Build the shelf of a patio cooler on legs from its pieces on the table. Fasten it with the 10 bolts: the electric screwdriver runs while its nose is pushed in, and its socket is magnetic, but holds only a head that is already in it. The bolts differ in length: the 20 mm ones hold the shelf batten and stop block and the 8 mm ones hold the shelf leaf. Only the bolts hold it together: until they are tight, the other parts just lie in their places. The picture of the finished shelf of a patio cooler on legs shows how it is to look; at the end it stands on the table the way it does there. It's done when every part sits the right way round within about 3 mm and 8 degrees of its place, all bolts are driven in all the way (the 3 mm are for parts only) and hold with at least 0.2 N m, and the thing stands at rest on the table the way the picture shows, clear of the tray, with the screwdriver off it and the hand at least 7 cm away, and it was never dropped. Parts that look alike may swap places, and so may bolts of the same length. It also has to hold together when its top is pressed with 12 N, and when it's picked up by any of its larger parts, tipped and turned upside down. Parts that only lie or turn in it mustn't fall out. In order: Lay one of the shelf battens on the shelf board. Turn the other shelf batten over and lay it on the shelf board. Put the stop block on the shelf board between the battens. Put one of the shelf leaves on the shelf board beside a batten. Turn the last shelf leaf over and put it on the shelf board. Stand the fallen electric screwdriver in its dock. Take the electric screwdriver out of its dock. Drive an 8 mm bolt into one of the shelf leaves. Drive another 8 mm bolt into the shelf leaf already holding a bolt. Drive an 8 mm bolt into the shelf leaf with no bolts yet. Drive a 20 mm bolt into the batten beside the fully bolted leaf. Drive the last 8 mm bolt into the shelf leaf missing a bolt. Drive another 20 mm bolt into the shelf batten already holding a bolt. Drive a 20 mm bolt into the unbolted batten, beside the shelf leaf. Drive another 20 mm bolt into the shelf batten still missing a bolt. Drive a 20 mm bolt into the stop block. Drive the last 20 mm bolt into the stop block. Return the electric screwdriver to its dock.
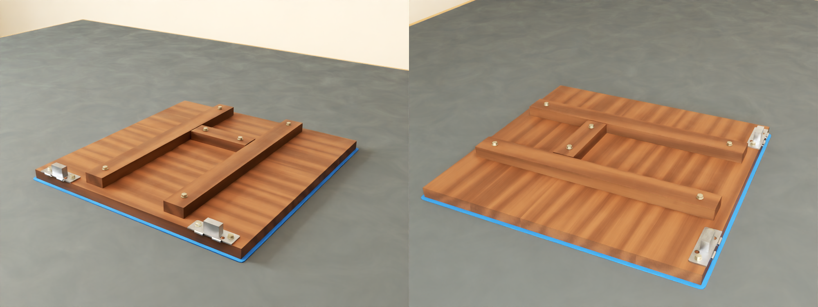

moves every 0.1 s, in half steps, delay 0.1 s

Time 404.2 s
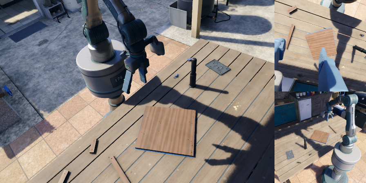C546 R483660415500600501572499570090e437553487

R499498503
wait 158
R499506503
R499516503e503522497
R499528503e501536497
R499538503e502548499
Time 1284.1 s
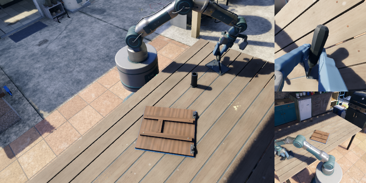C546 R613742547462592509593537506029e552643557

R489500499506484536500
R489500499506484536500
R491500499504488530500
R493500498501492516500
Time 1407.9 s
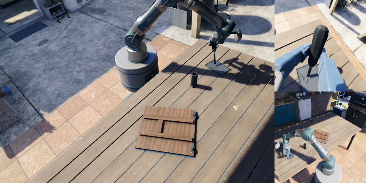C546 R609722557502580560600500497029e531621548

R498512513484500501500
R498520518475500500500
R499524522468502500500
R500528523465502501500
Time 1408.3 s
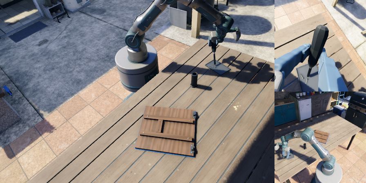C546 R609726560501588548600500497029e530619552

R501532521465502501500
R502534518465500501500
R503532514466500501500
R501528510470502500500
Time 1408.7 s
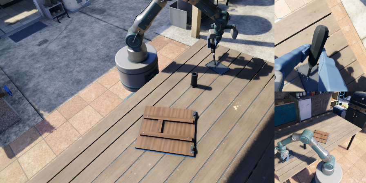C546 R610734564500597524600501496029e530618561

R498522507477502500500
R496518501485500501500
R497512497492500501500
hold
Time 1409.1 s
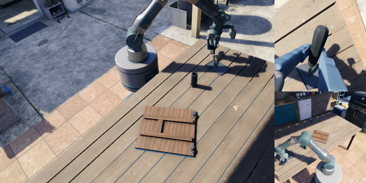C546 R610739565500600510600500495029e532619566

R498498501
hold
hold
hold
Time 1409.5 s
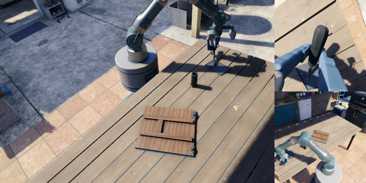C546 R610740565500600509600500495029e533619566

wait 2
R497498499
R497500499
R497500499
R496498499
R496500501
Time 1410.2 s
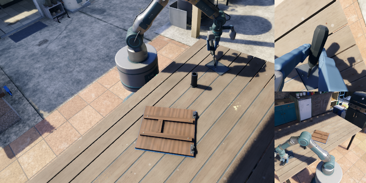C546 R610741565500600509600500495029e533619566

hold
R498494501
hold
R497494499
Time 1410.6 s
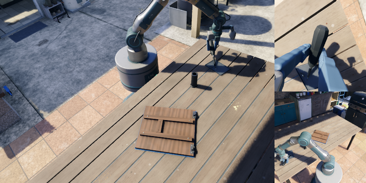C546 R610741565500600509600500495029e533620567

hold
hold
R498496501500500500500
hold
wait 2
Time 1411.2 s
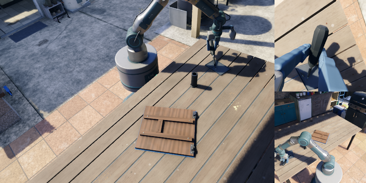C546 R610741565500600509600500495029e533620567

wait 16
R497496497
R497496492
R498496488
R497496484
R497494484
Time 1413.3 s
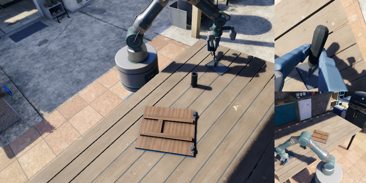C546 R610741563500600508600500495029e533620566

R497494484
R497496484
R495496485
R495496485
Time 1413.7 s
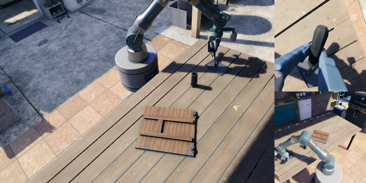C546 R609741560500600509600500495029e533620564

R496496482
R496496482
R496496482
R499496484
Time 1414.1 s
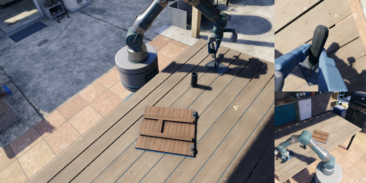C546 R609741556500600509600500495029e533620563

R501496485
R502496487
R504496486
R504496488
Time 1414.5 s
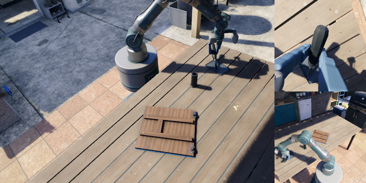C546 R610741553500600508600500495029e533620561

R504496488
R505496490500500500500
R504496488
R504496488
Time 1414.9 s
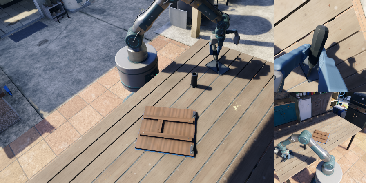C546 R611741551500600508600501495029e534621560

R504496488
R507496489
R505496490
R503496490
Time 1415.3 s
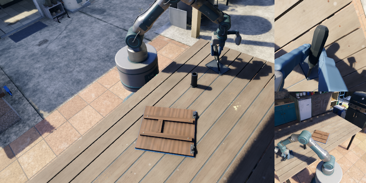C546 R613741548500600508600501495029e535623559

R499496492
hold
R499496496
hold
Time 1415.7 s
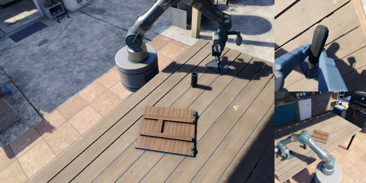C546 R613741547500600508600501494029e536623558

hold
hold
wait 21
R497498499500496506500
R495500497500490519500
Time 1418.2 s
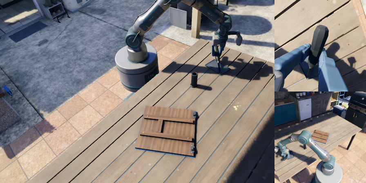C546 R614741547500600509600501494029e536623558

R495500497501486529500
R493500498503486533500
R491500499500486532500
R491500499500486532500
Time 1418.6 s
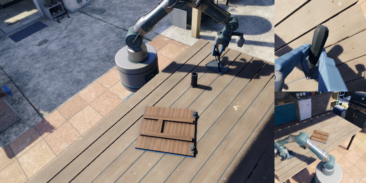C546 R613741547481598509598519501029e543631557

R490500497501486534500
R490500497501484534500
R490498497501484534500
R491496499502486531500
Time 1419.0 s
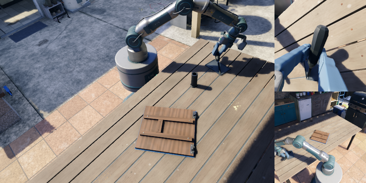C546 R611742547458590508591541511029e553644557

R489498498501486534500
R489498498501484534500
R490498497501488527500
hold
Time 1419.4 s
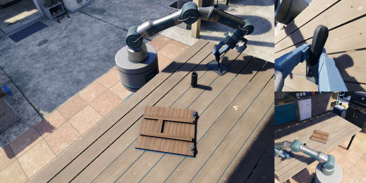C546 R610742548438578504577560520029e561661559

hold
hold
hold
hold
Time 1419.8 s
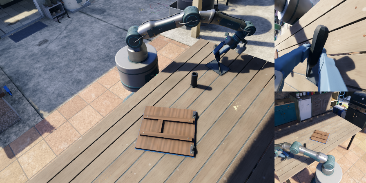C546 R610742548433575502573564523029e563665559

hold
R495498497
hold
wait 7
R499498496500506487500
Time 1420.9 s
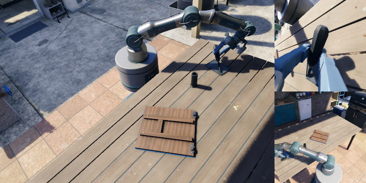C546 R610742548433575502573565522029e563665559

R501496497498510475500
R501496497499512466500
R503496497499514466500
R505496496499514466500
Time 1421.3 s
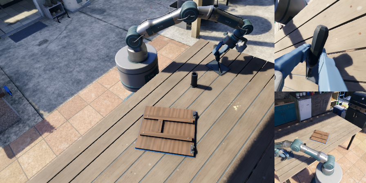C546 R611742548445583505583554517029e558654558

R505496496497514465500
R503494497497512465500
R503494497497512465500
R505494496497512465500
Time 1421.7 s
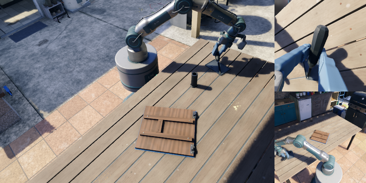C546 R612742547467594509594532508029e549638557

R505494496497514465500
R505492496497514467500
R503492497499512466500
R503492497499512465500
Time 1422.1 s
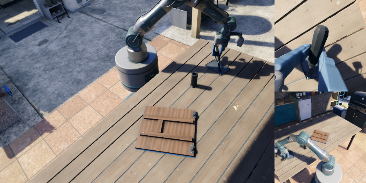C546 R613741547492599509600508497029e539626558

R501492497499514465500
R501494497497514467500
R501494497497514467500
R501492497499514466500
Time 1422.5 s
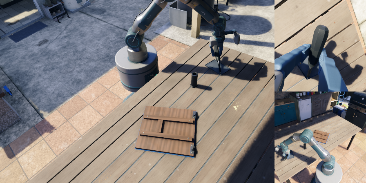C546 R615740547517598507598484488029e530618558

R499490498502512468500
R499492498501508478500
R497496499
hold
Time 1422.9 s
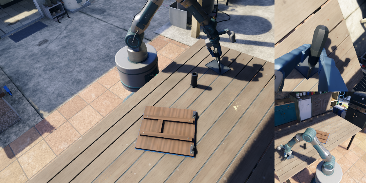C546 R615739546538592503591463481029e524613559

hold
hold
hold
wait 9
R498498501502498506500
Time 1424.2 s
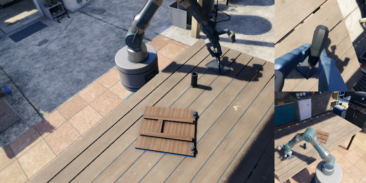C546 R615739546538592503591463481029e524613559

R496500499502494518500
R494502500503490528500
R494504500503486533500
R494504500503486533500
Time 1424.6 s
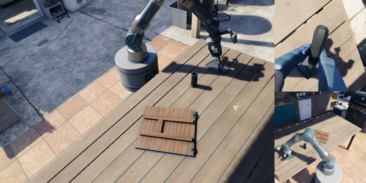C546 R615740546527596505595474484029e527615559

R494502500503486533500
R492502501503484533500
R492502501503484533500
R492502501503484533500
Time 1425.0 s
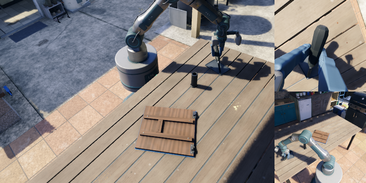C546 R614741547502600508600498493029e535622558

R491502499503486533500
R491500499503486533500
R491500499503484533500
R491500499503484533500
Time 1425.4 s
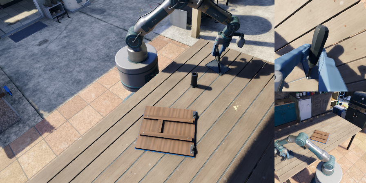C546 R613742547477597508597523502029e545633557

R491500499503484533500
R489500499503484533500
R489500499503486533500
R489500499503486535500
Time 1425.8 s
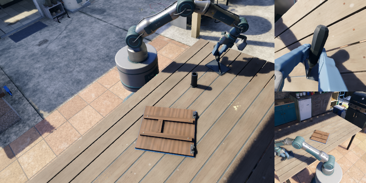C546 R611742547454589506588545513029e554647558

R489498499505486534500
R491498499503488528500
R493498498503492514500
hold
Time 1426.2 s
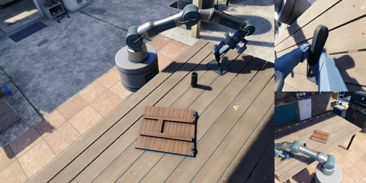C546 R610742547435576503574564520029e562664559

hold
hold
hold
hold
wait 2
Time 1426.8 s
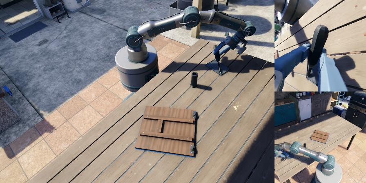C546 R610742547433574502573565522029e563665559

hold
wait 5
R497498499501500497500
R501498497500504487500
R503496497500510475500
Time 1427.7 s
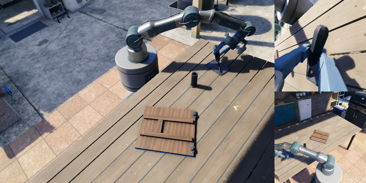C546 R610742547434575502574564521029e562665559

R503496495501512466500
R503496497500512464500
R506496498499512465500
R506496498499514466500
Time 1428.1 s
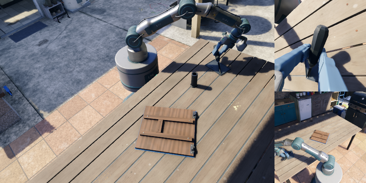C546 R611742547454588506588545513029e556649558

R505496496499514466500
R503494495499514465500
R501494496499512465500
R501492497499512466500
